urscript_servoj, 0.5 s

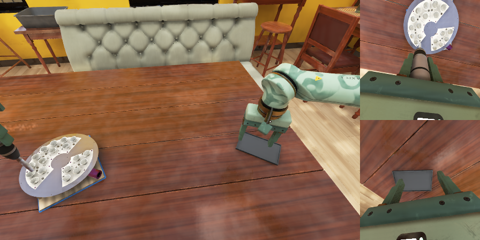R joints 100 57 -103 105 -121 92 -134, 486 -298 862, 0 0 -100, 42 91 0, 80. L joints 86 66 -64 104 134 -130 -96, 481 372 981, 1 0 -100, 0 -100 0, 32. Torso joints 268. Base. Head -8 46. Camera 176 -11 1304, 69 -10 -72, -14 -99 0
servoj([1.7455, 0.9998, -1.8023, 1.8380, -2.1142, 1.6022, -2.3385]) # right
rq_move(70) # right
servoj([1.5023, 1.1472, -1.1108, 1.8155, 2.3422, -2.2768, -1.6736]) # left
rq_move(181) # left
set_torso([0.268])
set_base([0.000, 0.000, 0.0000])
set_head([-0.1399, 0.7961])

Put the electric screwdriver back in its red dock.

servoj([1.7446, 0.9997, -1.8022, 1.8375, -2.1141, 1.6012, -2.3386]) # right
servoj([1.5829, 1.1387, -1.1356, 1.7977, 2.4309, -2.3509, -1.6194]) # left
rq_move(203) # left
